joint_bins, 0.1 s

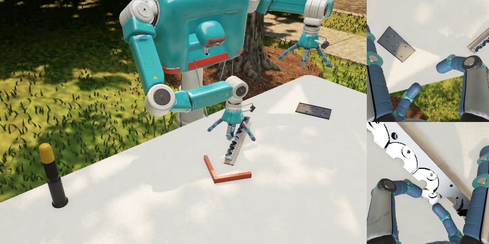R joints 41 18 -66 99 44 -95 136, 326 -51 18, 0 0 -100, 53 -85 0, 26, tips 0 -20 111, 90 0 114, 0 19 111, -90 0 114. L joints 58 66 -47 123 -92 100 6, 377 270 263, 1 0 -100, 48 -88 0, 37, tips 0 25 111, 95 0 110, 0 -25 111, -96 0 109. Torso joints 494. Base. Camera 1056 -825 734, -68 50 -53, 59 81 0

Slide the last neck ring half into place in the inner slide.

128 128 128 128 128 128 128 23 128 128 128 128 128 128 128 128 128 128 128 128 128 128 128 128 128 128 128 74 128 128 128 128 128 128 128 128 128 128 128 128 128 128 128 128
